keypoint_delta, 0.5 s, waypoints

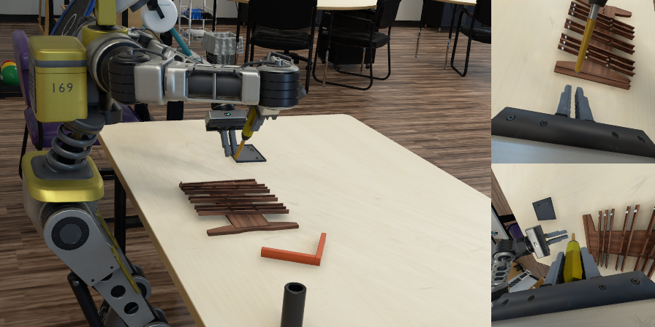R 57 516 1730, -21 82 53, 30 57 -76, 31. L 4 650 1858, 21 78 -58, -94 0 -35, 9. Base. Camera 1481, 2 34 94, 100 -7 0

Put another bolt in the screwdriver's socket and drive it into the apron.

R469475507546569381546515383 L516519424472472466484472458 B499500500
